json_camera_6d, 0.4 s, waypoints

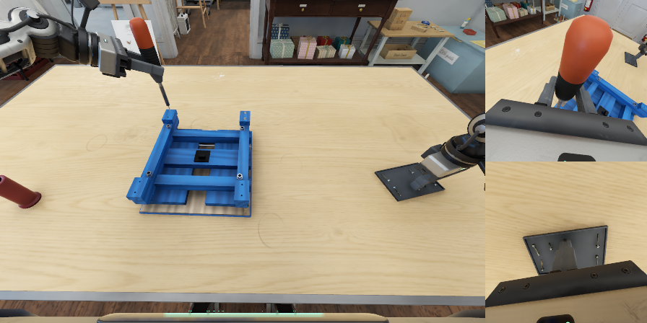R 474 63 510, 0 62 79, -95 25 -19, 0. L -223 -245 484, 75 -4 66, 50 68 -54, 36. Base. Head 0 52. Camera 456, 0 -62 -79
{"right": {"position": [0.474, 0.063, 0.510], "rotation": [0.313, 0.748, -0.586, -0.950, 0.245, -0.195], "gripper": 0.000}, "left": {"position": [-0.223, -0.245, 0.484], "rotation": [0.425, -0.732, -0.533, 0.501, 0.680, -0.535], "gripper": 0.036}, "base": [0.000, 0.000, 0.000], "head": [0.001, 0.909]}

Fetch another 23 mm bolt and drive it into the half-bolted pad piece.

{"right": {"position": [0.475, 0.053, 0.498], "rotation": [0.313, 0.748, -0.586, -0.950, 0.245, -0.195], "gripper": 0.000}, "left": {"position": [-0.223, -0.244, 0.486], "rotation": [0.425, -0.732, -0.532, 0.501, 0.680, -0.535], "gripper": 0.026}, "base": [0.000, 0.000, 0.000], "head": [0.001, 0.908]}
